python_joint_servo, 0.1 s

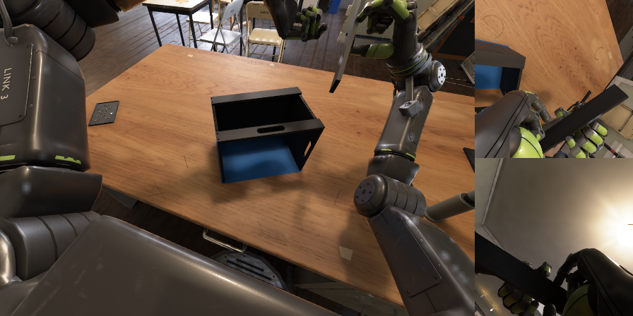R joints 61 -3 8 58 119 -88 -79, 551 -38 378, 1 100 0, -31 0 95, 16, tips 18 25 107, 18 66 108, 6 45 62, -10 43 56, -22 42 50. L joints 116 36 -94 81 139 -56 120, 540 -1 401, -1 -100 0, -34 1 94, 29, tips 16 -17 107, 16 -78 108, 6 -44 74, -10 -40 66, -21 -39 60. Torso joints 304. Base. Camera 92 26 504, 56 20 -81, 35 -94 0
right.servo_j([1.060, -0.048, 0.145, 1.011, 2.084, -1.537, -1.386])
right.gripper.move(0.016)
right.move_thumb(0.018, 0.025, 0.107)
right.move_index(0.018, 0.066, 0.108)
right.move_middle(0.006, 0.045, 0.062)
right.move_ring(-0.010, 0.043, 0.056)
right.move_little(-0.022, 0.042, 0.050)
left.servo_j([2.023, 0.622, -1.647, 1.416, 2.422, -0.969, 2.096])
left.gripper.move(0.029)
left.move_thumb(0.016, -0.017, 0.107)
left.move_index(0.016, -0.078, 0.108)
left.move_middle(0.006, -0.044, 0.074)
left.move_ring(-0.010, -0.040, 0.066)
left.move_little(-0.021, -0.039, 0.060)
torso.move(0.304)
base.move(0.000, 0.000, 0.000)

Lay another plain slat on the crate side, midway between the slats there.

right.gripper.move(0.001)
right.move_thumb(0.018, 0.031, 0.104)
right.move_index(0.019, 0.057, 0.105)
right.move_little(-0.021, 0.042, 0.050)
left.servo_j([2.001, 0.611, -1.651, 1.448, 2.404, -0.941, 2.093])
left.gripper.move(0.028)
left.move_index(0.016, -0.077, 0.108)
left.move_middle(0.006, -0.044, 0.073)
left.move_ring(-0.010, -0.040, 0.065)
left.move_little(-0.021, -0.039, 0.059)
